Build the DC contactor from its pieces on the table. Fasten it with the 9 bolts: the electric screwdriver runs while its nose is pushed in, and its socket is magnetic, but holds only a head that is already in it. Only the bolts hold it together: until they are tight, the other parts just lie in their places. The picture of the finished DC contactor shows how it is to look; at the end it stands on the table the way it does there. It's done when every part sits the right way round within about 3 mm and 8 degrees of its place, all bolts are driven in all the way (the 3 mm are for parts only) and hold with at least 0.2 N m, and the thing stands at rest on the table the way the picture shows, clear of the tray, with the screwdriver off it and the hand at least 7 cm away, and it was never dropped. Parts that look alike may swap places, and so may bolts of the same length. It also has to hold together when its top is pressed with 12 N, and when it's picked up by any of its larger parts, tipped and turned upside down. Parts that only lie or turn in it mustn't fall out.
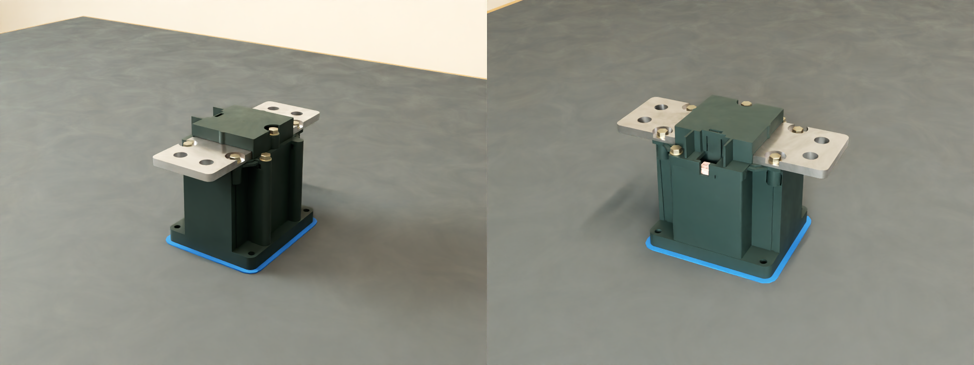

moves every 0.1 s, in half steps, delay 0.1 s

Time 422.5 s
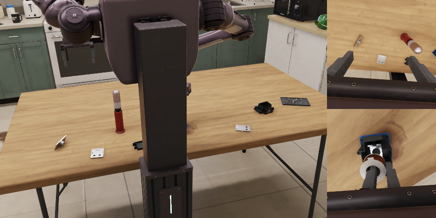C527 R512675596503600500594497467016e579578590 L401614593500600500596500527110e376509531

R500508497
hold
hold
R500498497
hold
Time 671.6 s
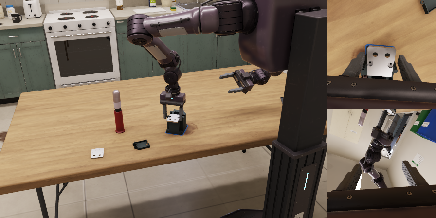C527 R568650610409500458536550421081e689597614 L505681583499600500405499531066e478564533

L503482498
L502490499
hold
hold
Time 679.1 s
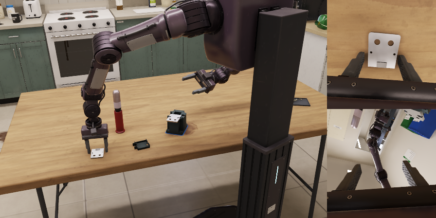C527 R523650608418500443550550429081e642596633 L419704549500600500401500487060e451574514

L503498498500500500460
L503498498500500500490
L503498498500500500490
L502498499500500500490
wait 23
R502498499500500500486
R503500505499500498500 L503492498
R505500511495500496500 L504486499
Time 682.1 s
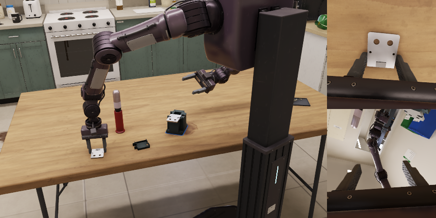C527 R523650608418500443550550429081e642596633 L419704549500600500401500487055e451574514

R506500523490500492500 L504476502
R508502533486500490500 L507464503
R509504548478500486500 L516456506503504498500
R508504558473500482500 L530452515507506493500
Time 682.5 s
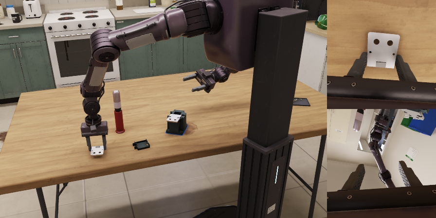C527 R524650613418500443552542426067e641596634 L419699549500600500401500487055e450571511

R510504564472498481500 L546454524510508486500
R514506566471498479500 L562458533515510482500
R515504567472500478500 L577462541518514480500
R516502565472500478500 L588464549521516478500
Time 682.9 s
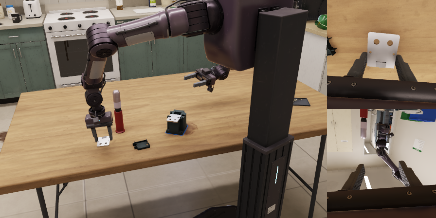C527 R526651627418500442557516419067e638596635 L429690554509599508401510494055e449565504

R516502565471500479500 L590466559522516475500
R516504562472500481500 L587470566523516477500
R514504551476500483500 L583470566524516478500e498500514
R509502540481498487500 L581470563526514477500
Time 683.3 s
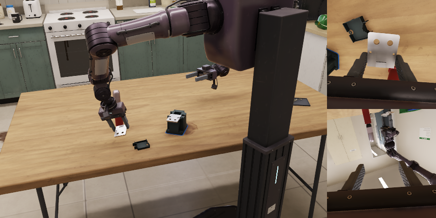C527 R530652642418500442557489419067e633595638 L448683567528594521404527509055e449564502

R507500527488498489500 L577470565526514477500
R504498517493500493500 L577470565527514479500
R505500507 L573464566528514481500
L572462562528514481500
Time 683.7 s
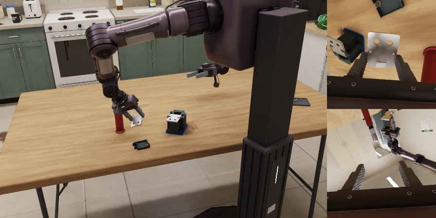C527 R531653649419500442556475421067e628594640 L465676582546582534412539526055e449566504

L570460566530512479500
L570462568530510479500
R502498499 L569462571531510481500
L566464573532510483500
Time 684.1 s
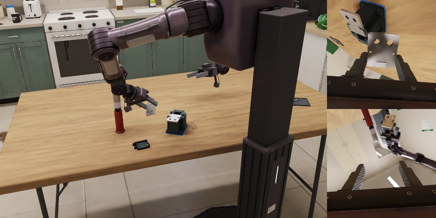C527 R531653649419500442556474421067e628594640 L481668597562565545422545543055e450570508

L566466573532508483500e505532543
L566466571532508483500
L563464569532506483500
L563464569532504483500
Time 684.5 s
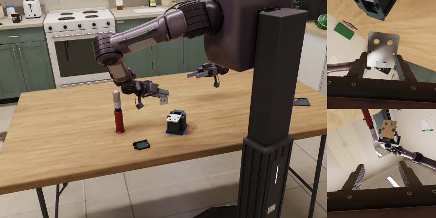C527 R531653649419500442556475421067e629595640 L496661613573543553432543559055e451577516

L562464571533504484500
L559462574533504484500
L556464573530502484500
L554466570527502486500
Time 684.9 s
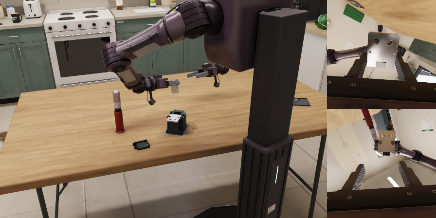C527 R531653649419500442556475421067e629594640 L510653629579519558440535572055e457587526

L551472562522500490500
L547476553517500493500
L541484537511500495500
L531490527
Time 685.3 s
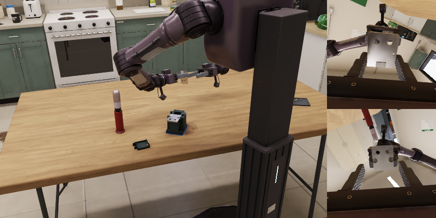C527 R531653649419500442556474421067e629594640 L521647644581502558443528578055e465595537

L520496515
L513496508
L507496503502500499500
hold
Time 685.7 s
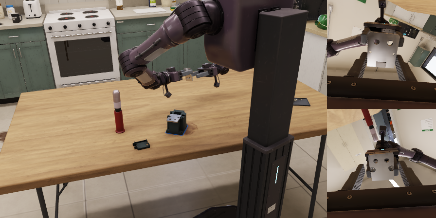C527 R531653649419500442556475421067e629594640 L527646649581500559443527578055e468597540

hold
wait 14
R499498496
R495496493
R490494490
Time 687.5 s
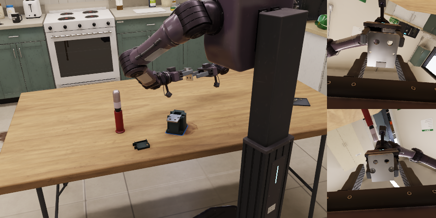C527 R531653649419500442556475421067e629595640 L527646649581500559443526578055e468597541

R484494484
R481496484
R485496486
R490496490
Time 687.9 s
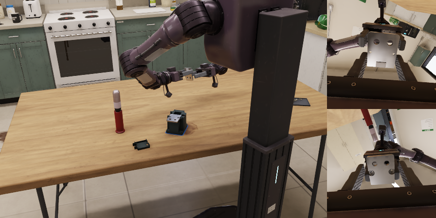C527 R528653647419500442556474421067e628595640 L527646649581500559443526578055e468597541

hold
hold
R500498497502498499460
R500498497502498499460
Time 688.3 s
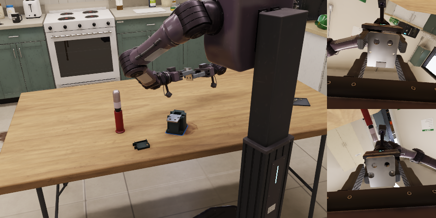C527 R527652646419500442556474421067e628596639 L527646649581500559443526578055e468597541

R500498497500500500460
hold
R500498497500500500460
R500498497500500500490
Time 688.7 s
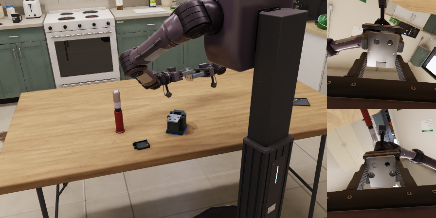C527 R527652646419501441557475422054e628595640 L527646649581500559444527578055e468597541

R499498496500500500490
R499498496500500500490
L500498497
hold
hold
L500498497
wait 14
L500498497500500500514
hold
hold
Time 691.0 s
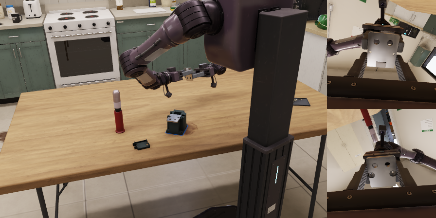C527 R527652646419500441557474422054e628595640 L527646649581500559444527578055e468597541

hold
hold
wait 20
R502498499 L497498495
R506498501 L492500489
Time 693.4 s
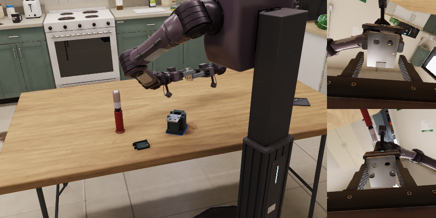C527 R527652646419501441557474422054e628595640 L527646649581500559444527578069e468597541

R507498503503500500500 L483498483
R507500500506500498500 L472496473
R507504493514500495500 L458488468
R504508485525498490500 L446478462
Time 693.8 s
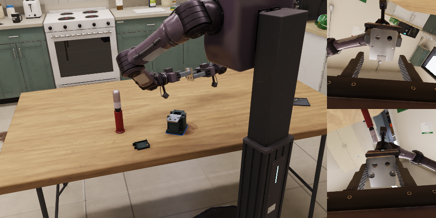C527 R528653647419504441556476421054e628595640 L522646645581500559443527578069e466596538

R495512472537496484500 L438466460
R485518461547494480500 L435456463
R481524452553490475500 L433450464
R479524449557488473500e492462520 L430450459
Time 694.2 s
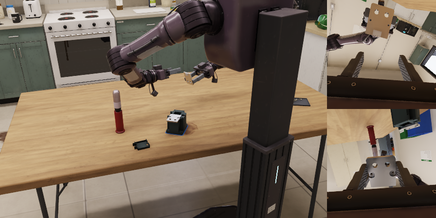C527 R526657641424532444557493418054e634589642 L508638637581500559443527578069e459590529

R478522447555484471500 L427452456
R478522447554482469500 L426454457
R479520449554478469500 L424460458
R480516450551476469500 L420468458
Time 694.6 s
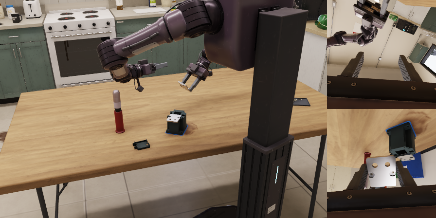C527 R521663629443570457568512428054e630582646 L491628628581500559443527578069e454582519

R481516452549474466500 L417474458
R481520452548472464500 L417480455
R482520454544472465500 L420486456
R485518454538472464500e352482474 L422492455
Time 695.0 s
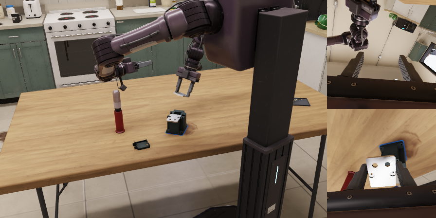C527 R516668619472594479585514450054e609579649 L472623619581500559444527578069e452577512

R490520461533474467500 L425500455
R495526472525480473500 L426508454
R501528480516488481500 L435512460
R502526489510494490500 L447510469
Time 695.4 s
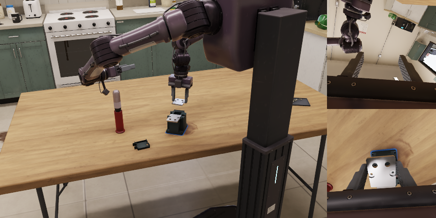C527 R513673611497600498595502468054e581577642 L454624609581500559444527578069e451576510

R504522495504496495500 L462508480
R502514496 L478506489
R502508496 L489504495
hold
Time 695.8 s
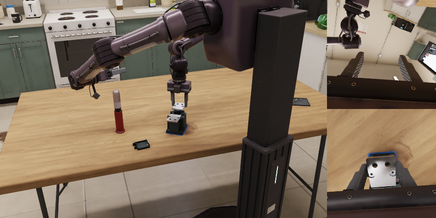C527 R513678610501600501595499470054e575579638 L446626605581500558444527578069e452578513

R503498498 L503498498
hold
hold
hold
hold
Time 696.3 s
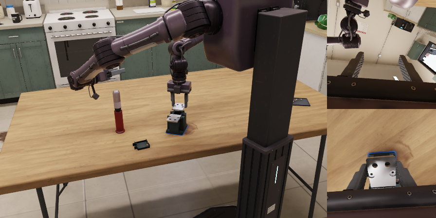C527 R513678610501600501595500470054e575579637 L445627605581500558444527578069e452579514

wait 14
R504502502
R504506502
R504510502
R504510502500502503500
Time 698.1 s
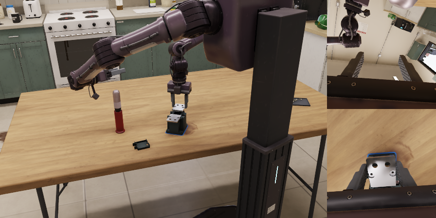C527 R514680610501600501595499470054e575580637 L445627605581500558444527578069e452579514

R503508500
R503506500
R503504500
hold
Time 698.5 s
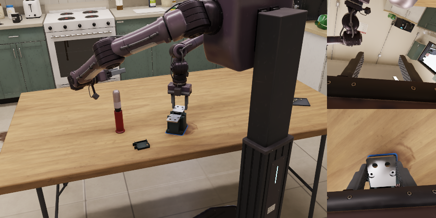C527 R514682611500600500595500469054e576581637 L445627605581500558444527578069e452579514

hold
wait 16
R504500499502500499500
hold
R504502499
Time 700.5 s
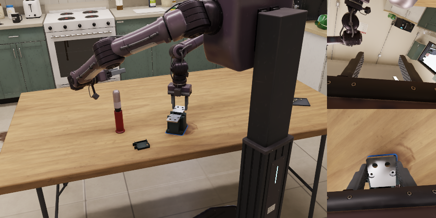C527 R514682611500600501595500470054e576581637 L445627605581500558444527578069e452579514

R503502500
hold
R503500500
hold
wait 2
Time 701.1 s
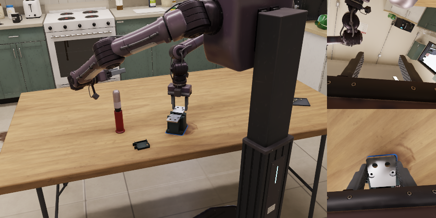C527 R514683611500600501595500469054e575581637 L445627605581500558444527578069e452579514

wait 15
R503496500
R502494499501498502500
R502496499
R502500499
hold
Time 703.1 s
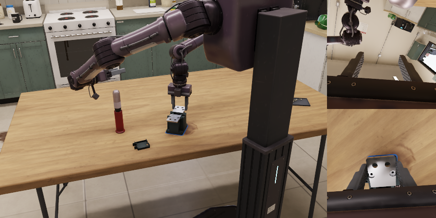C527 R514683611500600501595501470054e576581637 L445627605581500558444527578069e452579514

R500500497
R502502499
R502504499
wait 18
R502500499
R503498498
